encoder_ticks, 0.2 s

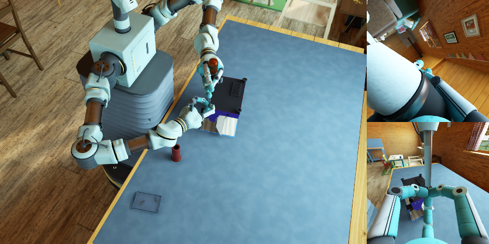R joints 82 71 -80 115 -31 32 -138, 496 -163 1108, 35 93 -12, 79 -36 -50, 0, tips 0 -8 132, 7 4 132, -6 4 132. L joints 132 6 -117 100 -13 -28 69, 523 -236 1277, 45 -89 -3, 89 45 2, 19, tips 0 -20 140, 13 -13 156, -13 -7 154. Torso joints 316. Base. Camera 718 -947 2034, -24 57 -79, 92 40 1
2983,2852,1132,3355,1699,2408,478,0,0,-8,132,7,4,132,-6,4,132,3550,2114,716,3184,1904,1730,2834,19,0,-20,140,13,-13,156,-13,-7,154,316,0,0,2048

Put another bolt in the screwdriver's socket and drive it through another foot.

2982,2860,1133,3366,1699,2405,480,1,0,-5,130,2,1,129,-2,1,129,3553,2113,715,3185,1909,1731,2835,27,7,-35,128,13,-5,155,-15,2,153,316,0,0,2048
